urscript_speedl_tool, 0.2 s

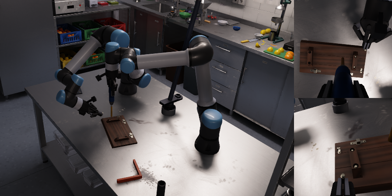R -256 1063 1623, 75 59 31, 27 15 -95, 2. L -166 859 1565, -1 100 0, -44 -1 90, 32. Camera 1892, 3 50 87, 100 -5 0

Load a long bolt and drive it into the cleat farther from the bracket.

speedl(in_tool([0.070, 0.211, 0.044, -0.07, 0.61, -0.38]), a=5) # right
rq_move(255) # right
speedl(in_tool([0.000, 0.000, 0.000, 0.00, 0.00, 0.00]), a=5) # left
rq_move(188) # left
